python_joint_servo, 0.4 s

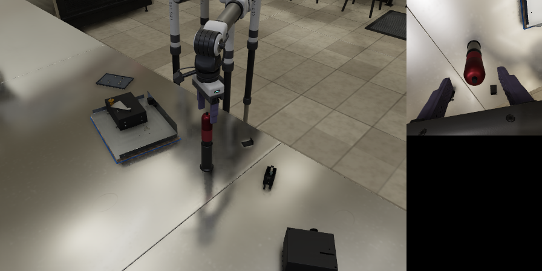R joints -75 104 102 67 72 85 40, 714 425 236, 0 -1 -100, -50 -87 1, 70. Torso joints 686. Base. Camera 1429 884 856, -64 -42 -64, -55 83 0
arm.servo_j([-1.300, 1.808, 1.788, 1.163, 1.262, 1.479, 0.697])
arm.gripper.move(0.070)
torso.move(0.686)
base.move(0.000, 0.000, 0.000)

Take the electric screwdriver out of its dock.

arm.servo_j([-1.303, 1.740, 1.829, 1.192, 1.313, 1.396, 0.675])
